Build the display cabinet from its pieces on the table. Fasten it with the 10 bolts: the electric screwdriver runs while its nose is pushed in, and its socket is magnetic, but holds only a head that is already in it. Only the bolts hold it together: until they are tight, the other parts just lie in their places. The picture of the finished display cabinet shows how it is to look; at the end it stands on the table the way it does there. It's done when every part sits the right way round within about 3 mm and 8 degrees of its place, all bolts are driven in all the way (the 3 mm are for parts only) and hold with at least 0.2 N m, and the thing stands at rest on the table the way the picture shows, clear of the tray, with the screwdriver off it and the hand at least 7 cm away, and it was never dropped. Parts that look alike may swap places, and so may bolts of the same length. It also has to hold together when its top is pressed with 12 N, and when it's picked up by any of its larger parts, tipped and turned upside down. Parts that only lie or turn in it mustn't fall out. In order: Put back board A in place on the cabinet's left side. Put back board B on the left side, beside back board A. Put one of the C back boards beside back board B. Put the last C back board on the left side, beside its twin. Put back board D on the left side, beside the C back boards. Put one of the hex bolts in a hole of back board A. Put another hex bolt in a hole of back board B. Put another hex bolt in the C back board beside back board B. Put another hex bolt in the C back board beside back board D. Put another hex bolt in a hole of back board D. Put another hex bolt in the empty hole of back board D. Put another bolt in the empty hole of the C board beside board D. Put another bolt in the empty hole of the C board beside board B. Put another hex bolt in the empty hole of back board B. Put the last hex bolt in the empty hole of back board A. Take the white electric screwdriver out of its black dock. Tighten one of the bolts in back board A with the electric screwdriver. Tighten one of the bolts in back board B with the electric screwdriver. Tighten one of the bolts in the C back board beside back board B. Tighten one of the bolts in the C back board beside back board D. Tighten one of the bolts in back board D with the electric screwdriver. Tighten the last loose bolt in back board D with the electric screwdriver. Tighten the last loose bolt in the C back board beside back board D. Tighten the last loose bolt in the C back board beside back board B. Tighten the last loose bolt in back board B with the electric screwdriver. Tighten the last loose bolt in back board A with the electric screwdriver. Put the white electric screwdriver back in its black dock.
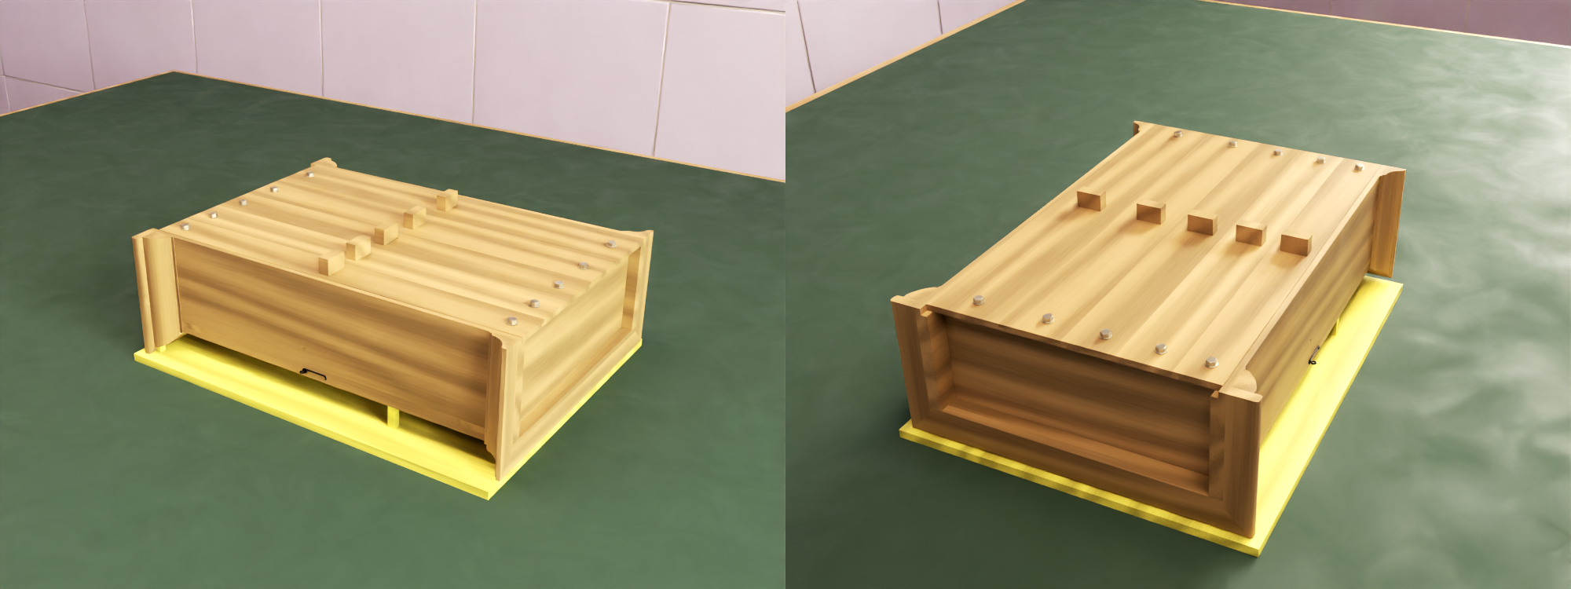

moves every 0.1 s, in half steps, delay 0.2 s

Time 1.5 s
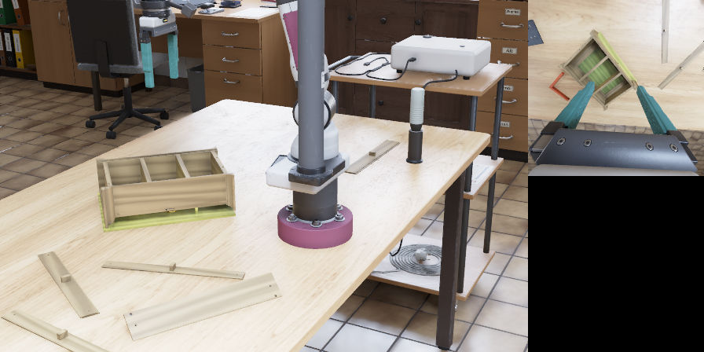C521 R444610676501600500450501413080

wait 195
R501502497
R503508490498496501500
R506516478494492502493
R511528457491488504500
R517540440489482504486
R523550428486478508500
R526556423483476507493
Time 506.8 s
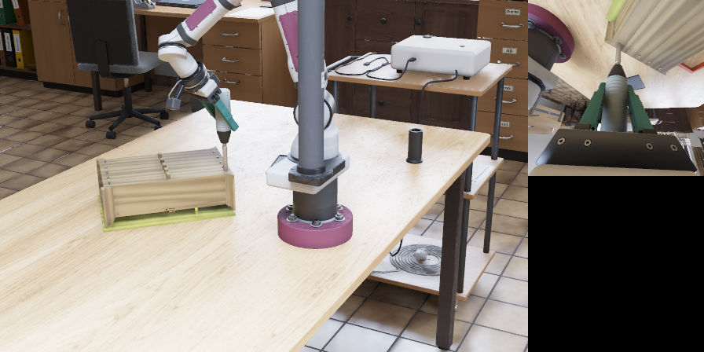C521 R479642693543582537435500576036

hold
R502504499
hold
hold
hold
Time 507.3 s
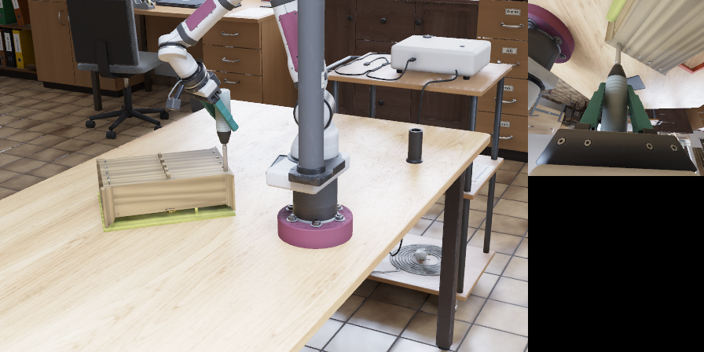C521 R479642693543582537435500576036

hold
hold
hold
hold
hold
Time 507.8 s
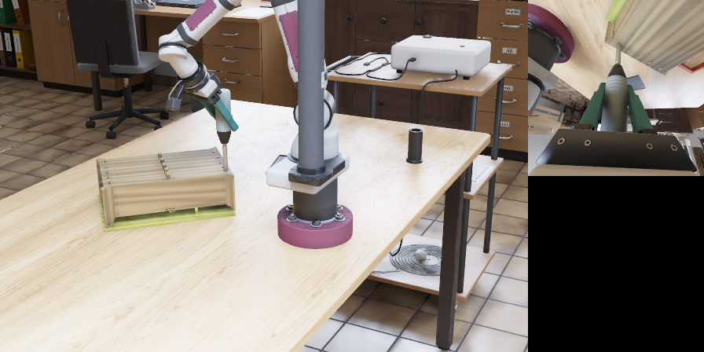C521 R479642693543582537435500576036

hold
hold
hold
hold
hold
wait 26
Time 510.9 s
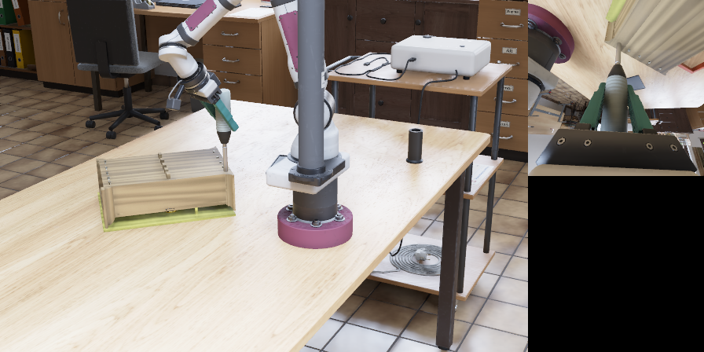C521 R479642693543582537435500576036

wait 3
R500502500
R500498500
R500490500
R497484499
R483476496499498498500
R467472492501494497500
R445476485502490499500
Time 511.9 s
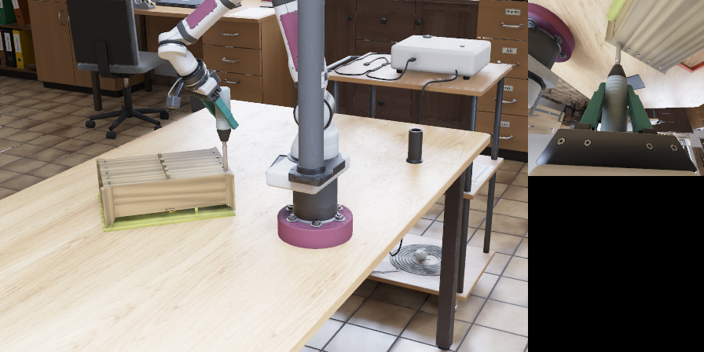C521 R479640693543582537435500576036

R425480480502486499500
R411484477501484497500
R402490476502482499500
R399492477500484500500
R401492479500484500500
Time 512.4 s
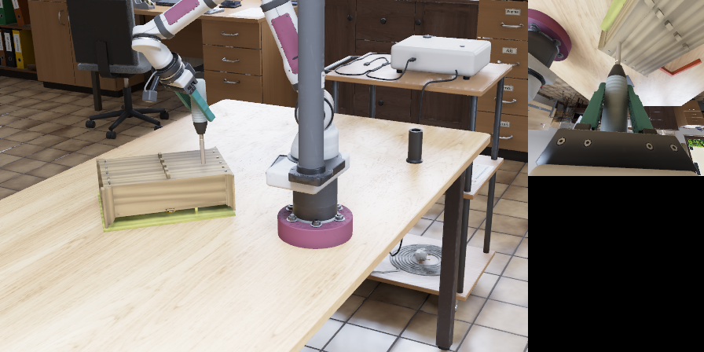C521 R463634689542581542428501570036

R402496480501484502500
R404502480499484503500
R404504480499486503500
R404504480499486503500
R408506480497486503500
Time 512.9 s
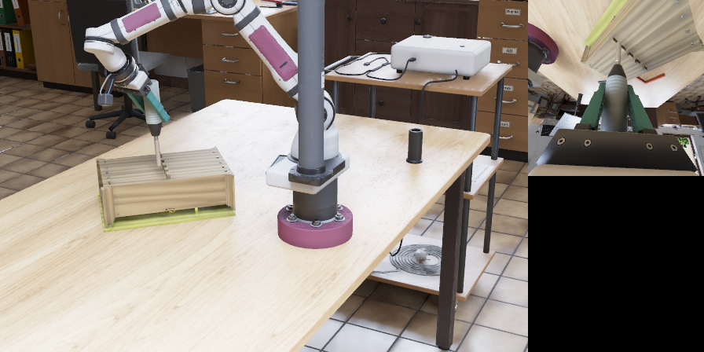C521 R437633682536580547420501559036

R415506482497488503500
R435504487500490504500
R455502490
R474500495499496503500
hold
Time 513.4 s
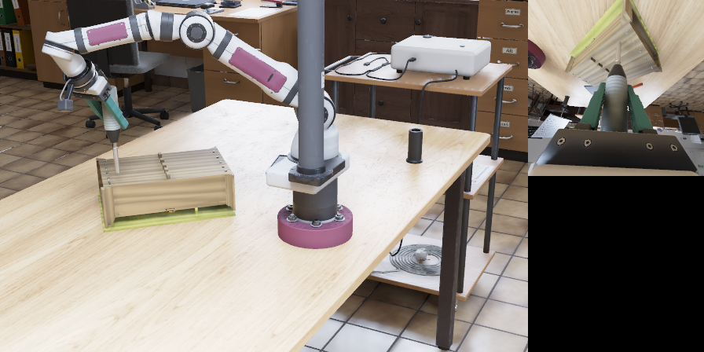C521 R415635677530582549414501551036

hold
hold
hold
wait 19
R500504500
R499514498
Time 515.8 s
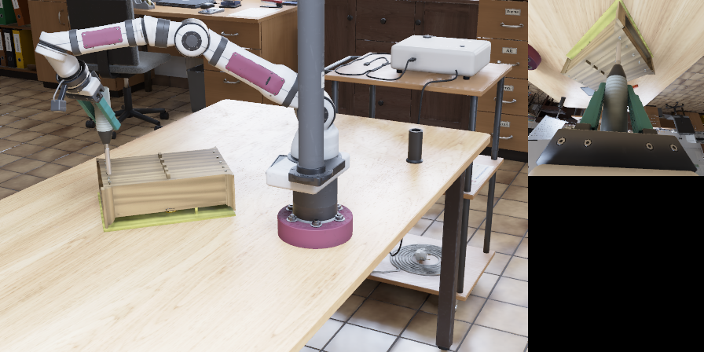C521 R412635676528582549413500550036

R497520499
R498520501
R498514501
R500508500
R500504500
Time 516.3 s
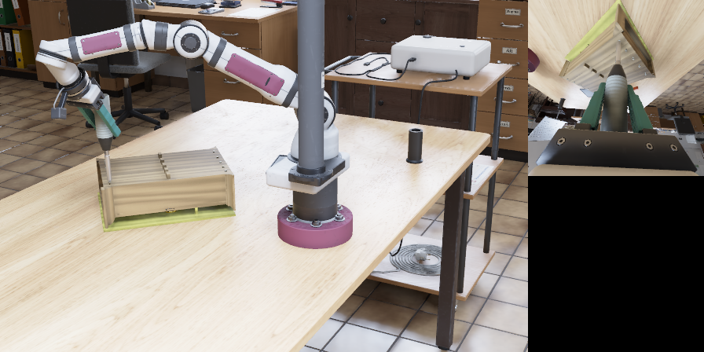C521 R411640676528582549413500550036

R499504498
R499506498
R499506498
R500506500
R500506500
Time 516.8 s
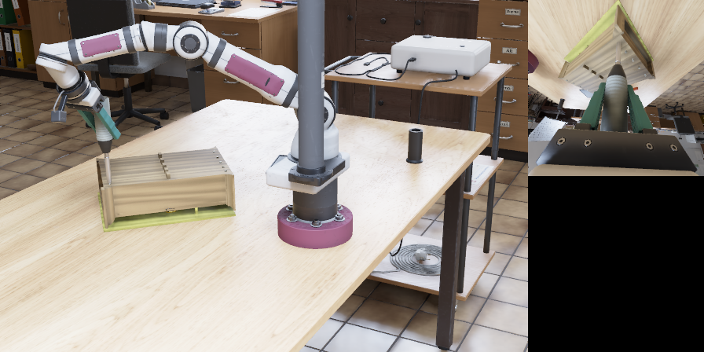C521 R411640676528582550413500550036

R500506500
hold
hold
R502506499
hold
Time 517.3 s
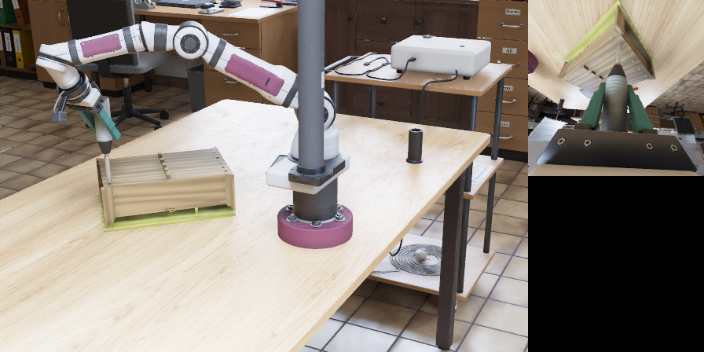C521 R411641676528582550413500550036

hold
hold
hold
hold
hold
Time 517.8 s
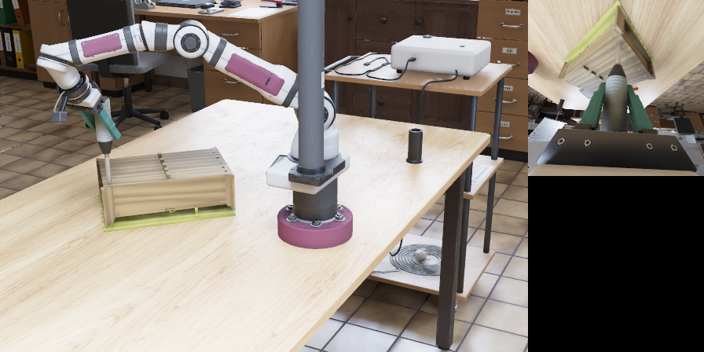C521 R411641676528582550413500550036

hold
hold
hold
R501506497
hold
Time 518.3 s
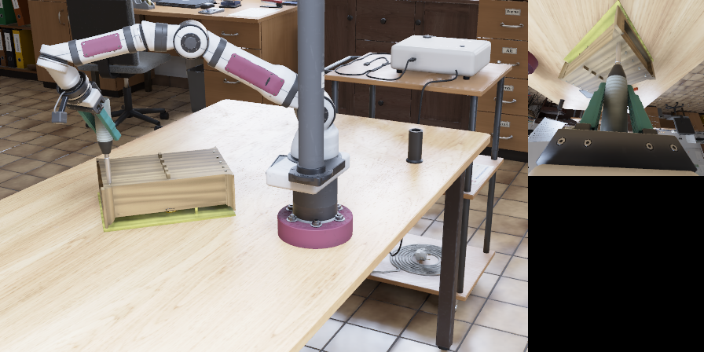C521 R411641676528582550413500550036

hold
R500506500
hold
hold
R501506497
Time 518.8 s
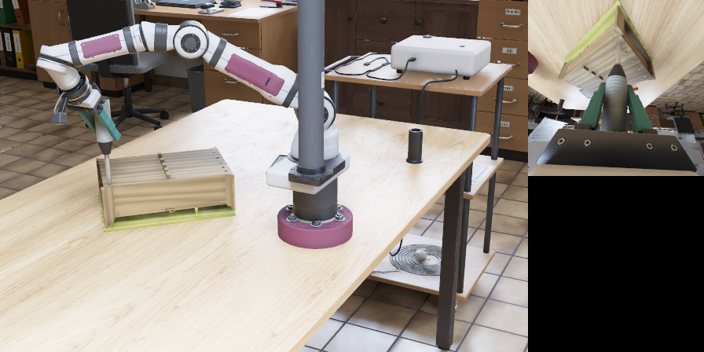C521 R411641676528582550413500550036

hold
hold
hold
hold
hold
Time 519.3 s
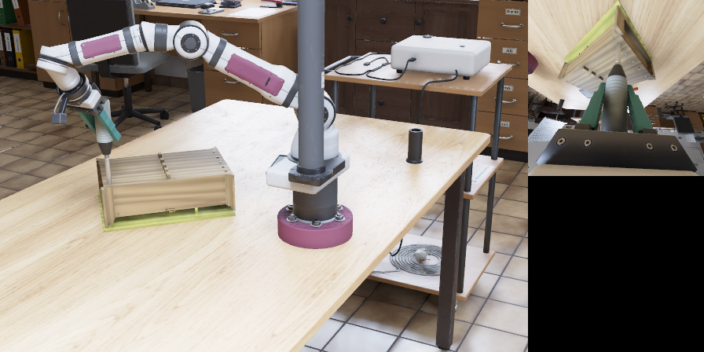C521 R411641676528582550413499549036

hold
R500506500
hold
hold
hold
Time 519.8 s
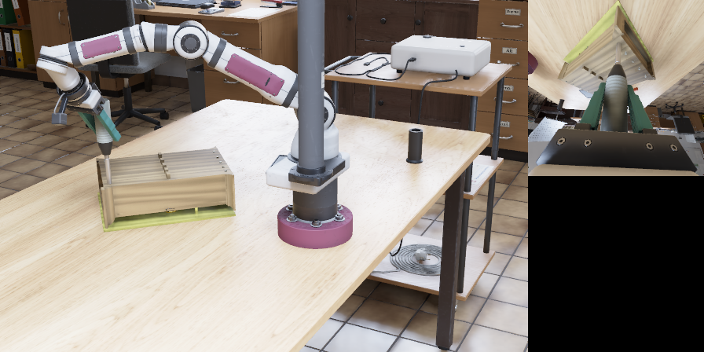C521 R411642676528582550413500550036

hold
hold
hold
hold
hold
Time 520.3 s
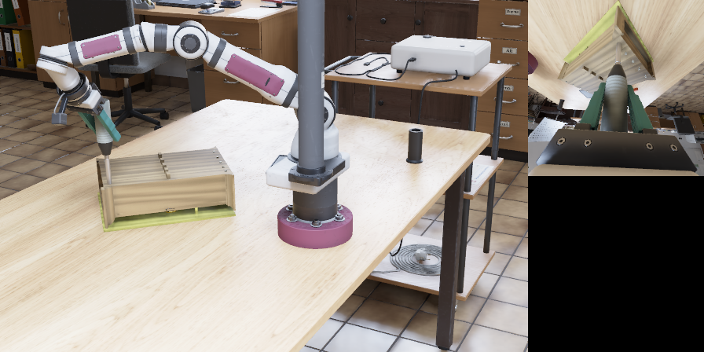C521 R411642676528582550413500550036

hold
R502506499
hold
R501504497
hold
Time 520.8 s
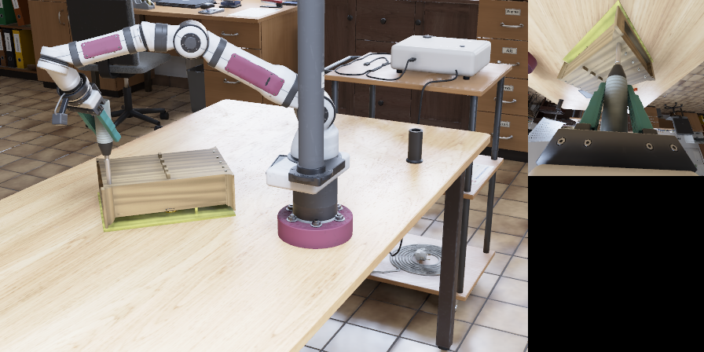C521 R411642676528582550413500549036

hold
hold
hold
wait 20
R501500497
R501494497
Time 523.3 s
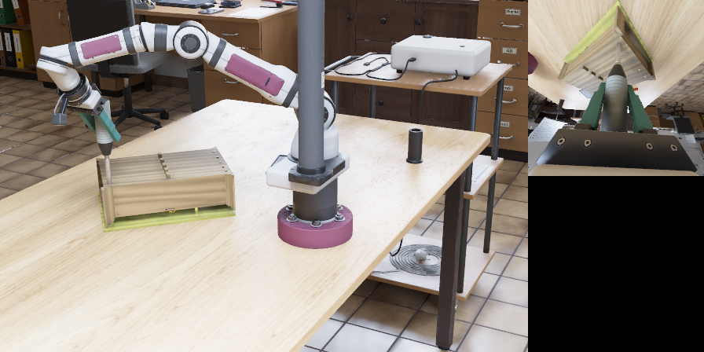C521 R411642676528582550413500549036

R500486500
R500478504497498499500
R496476517500490500500
R489486532500478500500
R488496535500476500500
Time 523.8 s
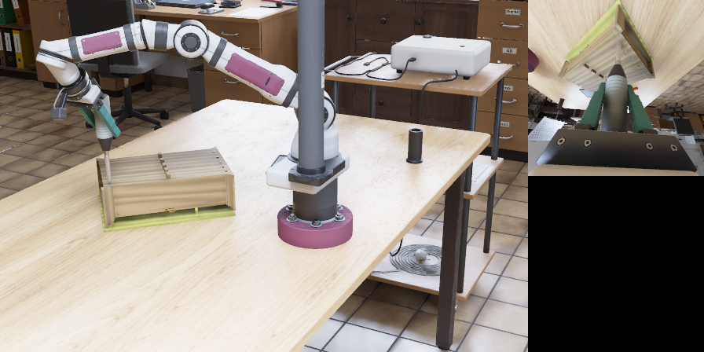C521 R411638677528582549412500548036

R489504528500482500500
R494508517501488502500
R498508505
R500504500
R501506497
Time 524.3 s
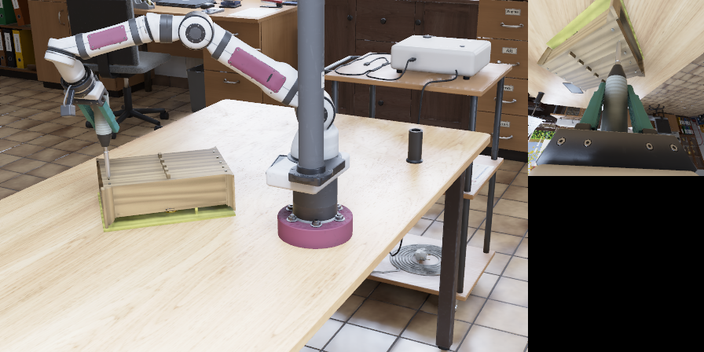C521 R409639684519582553406500534036

R499506498
R499508498
R500508500
R500508500
R500508500
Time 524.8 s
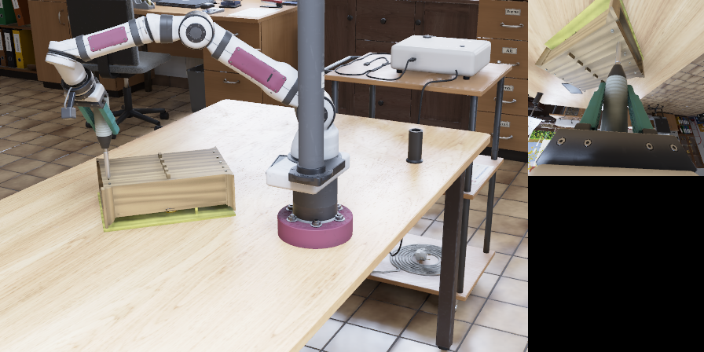C521 R409640684519582554406500534036

hold
R500506500
hold
hold
hold
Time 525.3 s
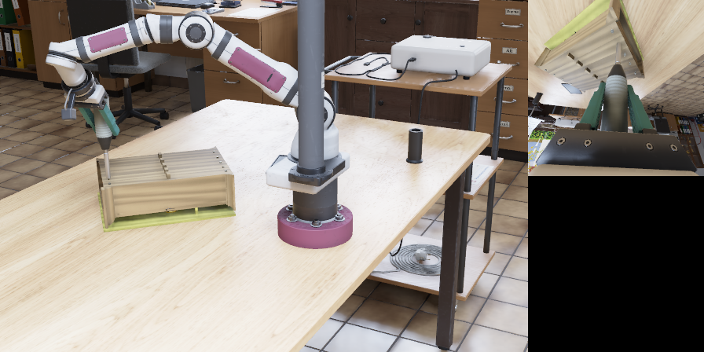C521 R409641684519582554406500534036

hold
hold
hold
hold
R500506500
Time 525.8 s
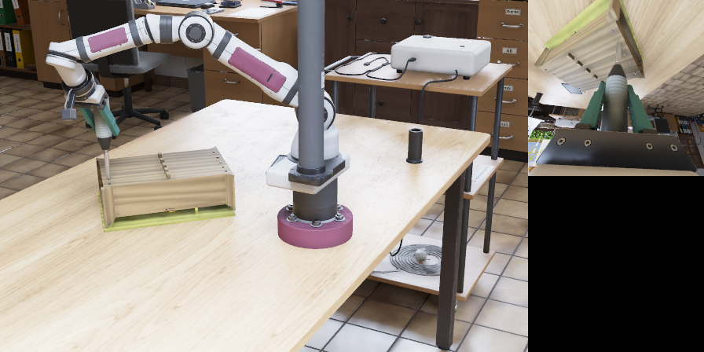C521 R409641684519582554406500534036

hold
hold
hold
hold
R502506499
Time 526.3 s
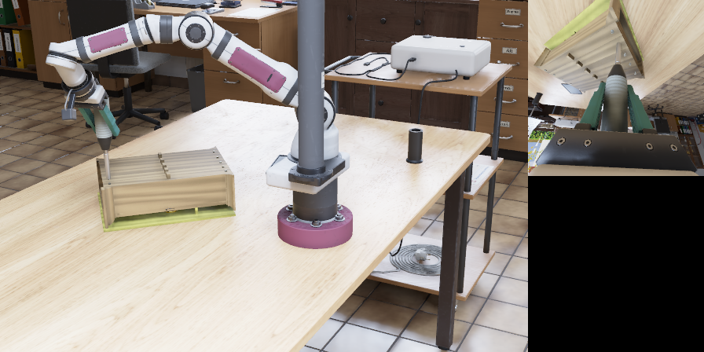C521 R409641684519582554406500534036

hold
R500506500
hold
hold
hold
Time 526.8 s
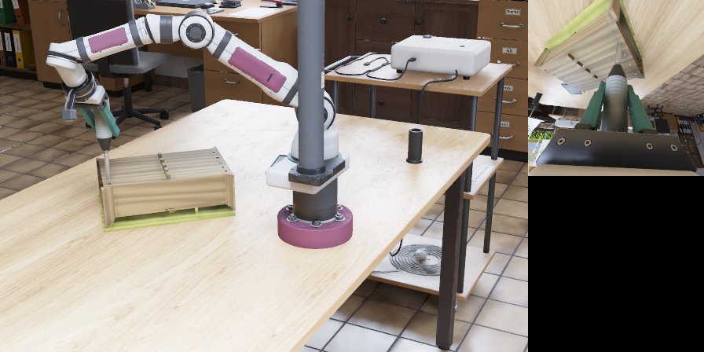C521 R409641684519582554406500534036

hold
hold
R500506500
hold
hold
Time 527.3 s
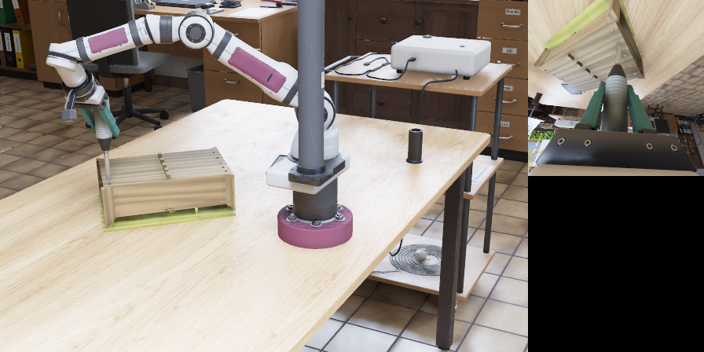C521 R409641684519582554406500534036

hold
hold
hold
R500506500
hold
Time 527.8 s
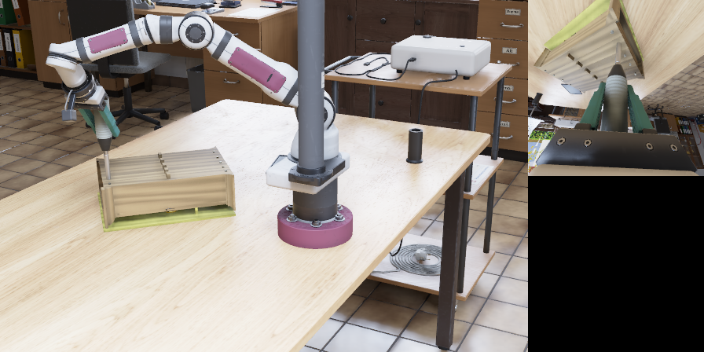C521 R409641684519582554406500534036

hold
hold
hold
R499506498
hold
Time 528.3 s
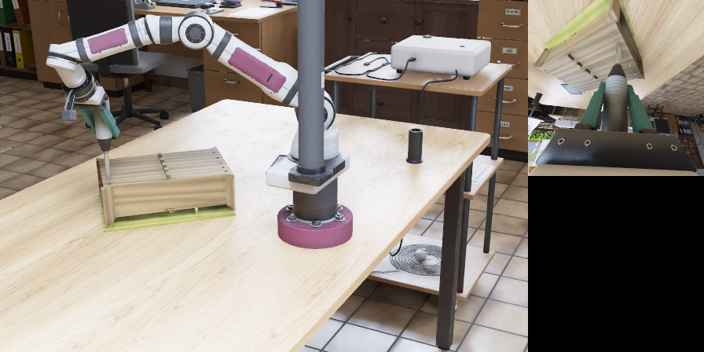C521 R409642684519582554406500534036

hold
hold
hold
hold
hold
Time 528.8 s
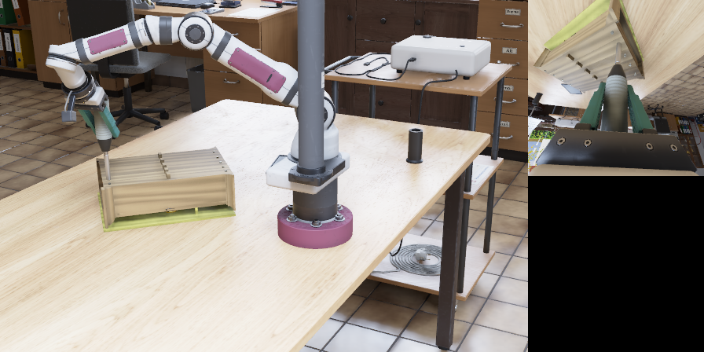C521 R409642684519582554406500534036

hold
hold
R500506500
hold
hold
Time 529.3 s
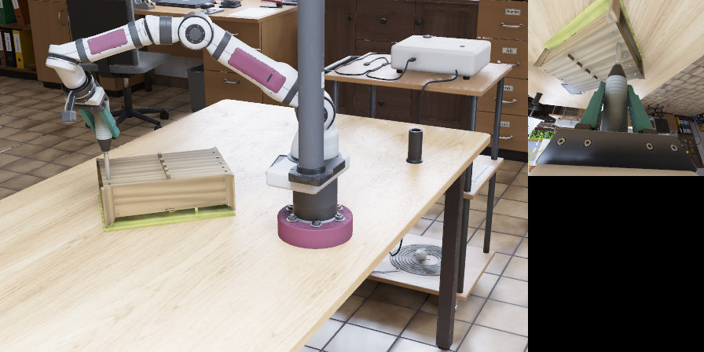C521 R409642684519582554406500533036

hold
hold
hold
hold
hold
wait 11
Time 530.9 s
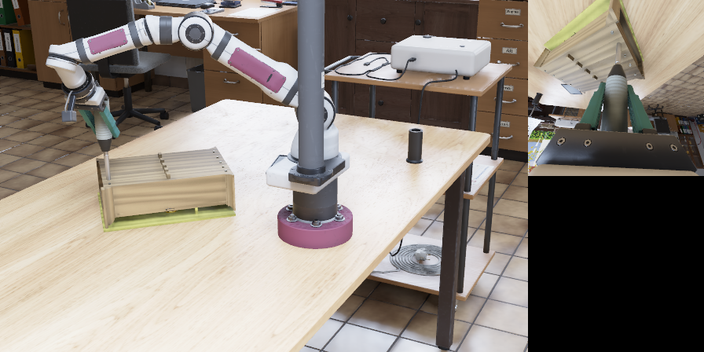C521 R409642684519582554406500534036

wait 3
R500504500
R500498500
R500492500
R498484501
R498476505
R494476517
R492488533
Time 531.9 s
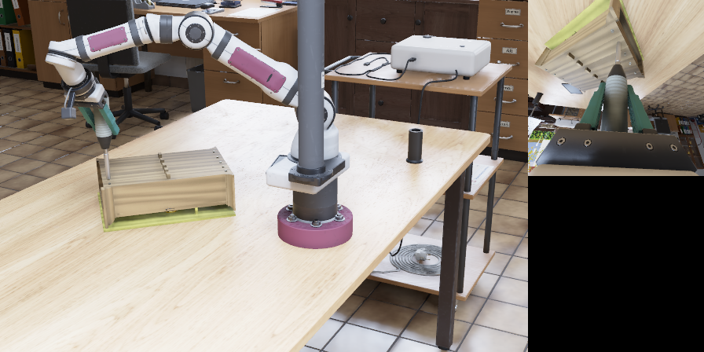C521 R408639684519583553406500534036

R491498538
R493504531502500499500
R495508519
R496508506
R500506500
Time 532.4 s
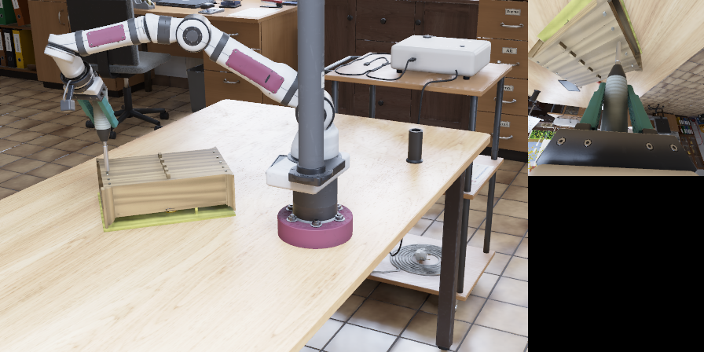C521 R407638692520582554406500534036

R501506497
R501506497
R500504500
R500506500
R500508500
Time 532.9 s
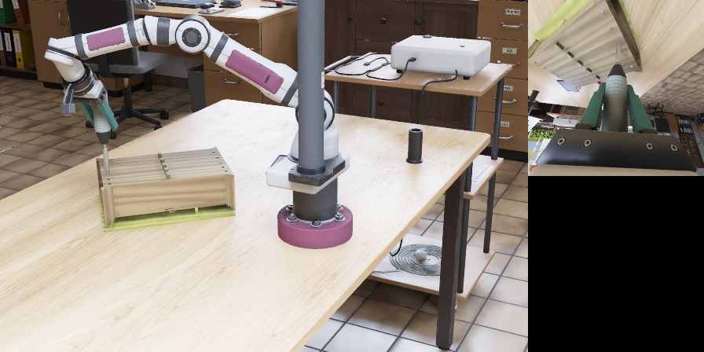C521 R406640692519582554406500534036

R500508500
hold
hold
R502506499
hold
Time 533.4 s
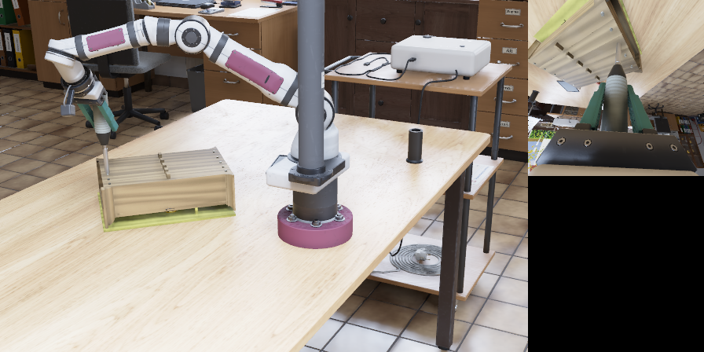C521 R406641692519582554406500534036

hold
R500504500
hold
hold
R501506502
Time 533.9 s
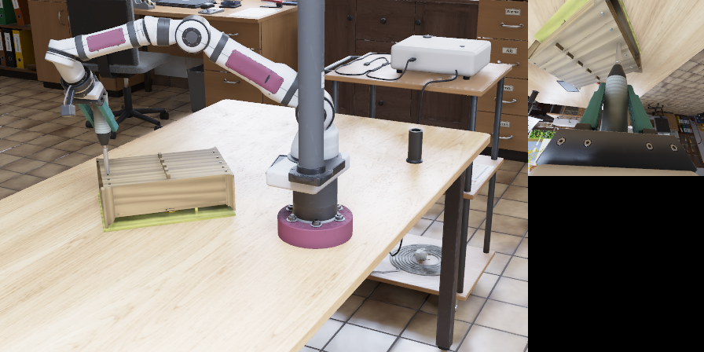C521 R406641692519582554406500534036

hold
hold
hold
hold
R500506500
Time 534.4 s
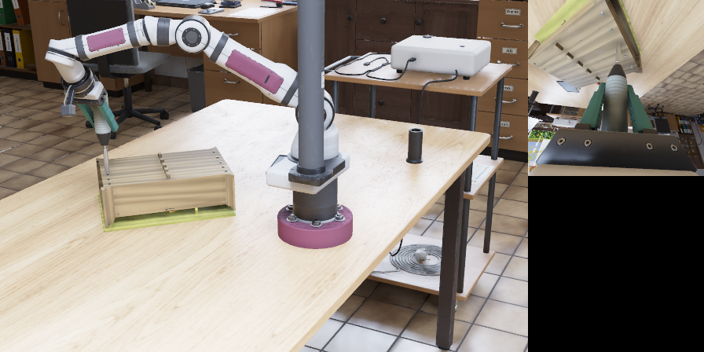C521 R406641692519582554406500534036

hold
hold
hold
hold
R501506502
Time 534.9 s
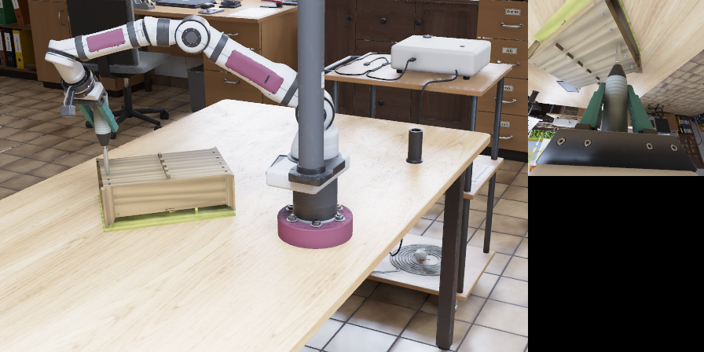C521 R406641692519582554406500534036

hold
R500506500
hold
hold
hold
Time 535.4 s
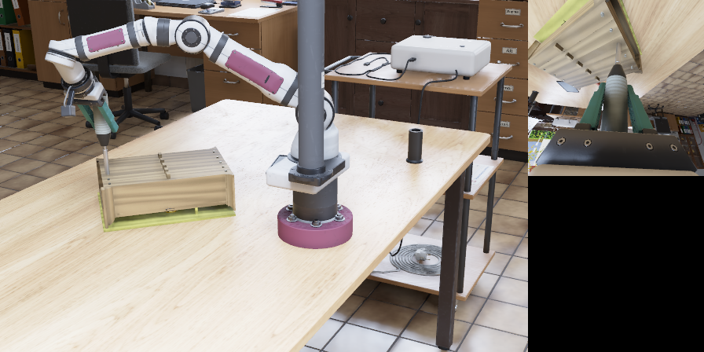C521 R406641692519582554406500534036

hold
R500506500
hold
hold
R500506500
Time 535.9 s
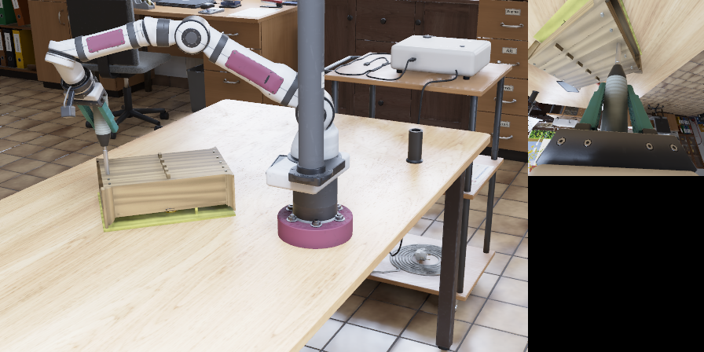C521 R406641692519582554406500534036

hold
hold
hold
R502506499
hold
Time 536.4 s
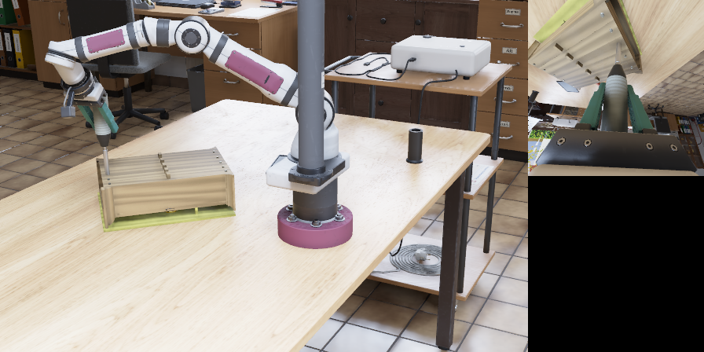C521 R406642692519582554406500534036

hold
hold
R500506500
hold
hold
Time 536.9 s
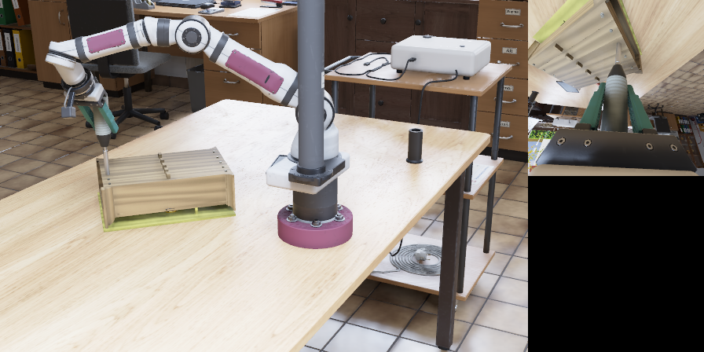C521 R406642692519582554406500534036

R500506500
hold
hold
hold
hold
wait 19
